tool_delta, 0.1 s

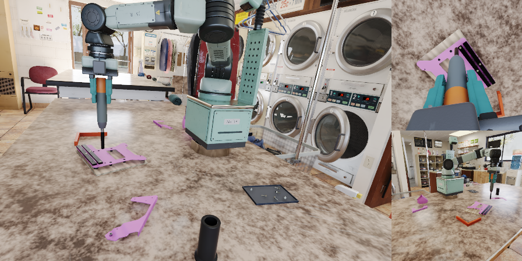R -281 124 666, 0 100 0, -96 0 -28, 30. Camera 371, 3 28 96, 99 -10 0

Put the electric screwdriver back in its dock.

R544476494500500491470
